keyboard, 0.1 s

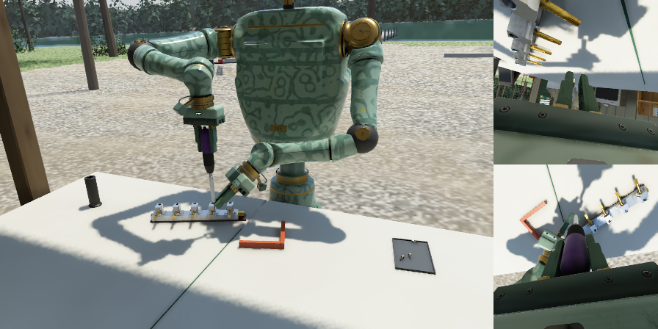R -128 336 1040, 3 100 -1, -91 3 42, 33. L -110 517 1044, -73 63 -26, 33 0 -94, 10. Base. Camera 618, -1 35 94, 100 4 0

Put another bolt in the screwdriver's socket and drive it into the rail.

R> r3 x33 L> d4 r3 w1 z7
